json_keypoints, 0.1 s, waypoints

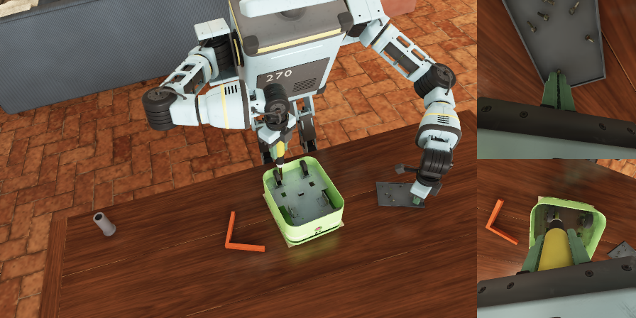R 391 -142 1005, 0 1 -100, -49 87 0, 36. L 563 280 775, 0 0 -100, -59 81 0, 2. Base. Camera 1095 -323 1862, -64 5 -77, 23 97 -13
{"right": {"points": [390.2, -142.4, 1125.3, 404.1, -166.0, 1005.2, 377.0, -117.4, 1005.4]}, "left": {"points": [563.2, 279.5, 895.0, 556.6, 288.3, 775.0, 569.3, 270.8, 775.0]}, "base": [0.0, 0.0, 0.000]}

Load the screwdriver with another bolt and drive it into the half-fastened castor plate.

{"right": {"points": [391.6, -141.3, 1119.4, 402.8, -160.5, 999.3, 380.6, -120.6, 999.5]}, "left": {"points": [563.5, 279.3, 894.0, 557.5, 287.7, 774.1, 569.2, 271.5, 774.0]}, "base": [0.0, 0.2, 0.000]}
